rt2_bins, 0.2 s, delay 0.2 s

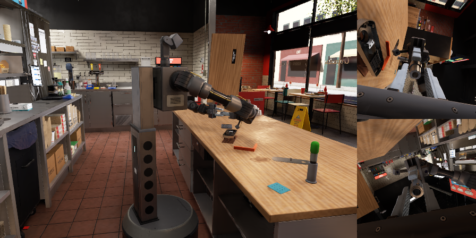R 537 -24 945, -26 97 -1, -96 -26 6, 27. L 528 18 948, 26 -97 0, -1 0 100, 35. Base. Camera -574 -1564 1272, 41 89 -19, 91 -42 0

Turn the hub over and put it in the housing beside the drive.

0 128 128 128 128 128 128 255 125 140 129 128 128 128 174 128 128 128
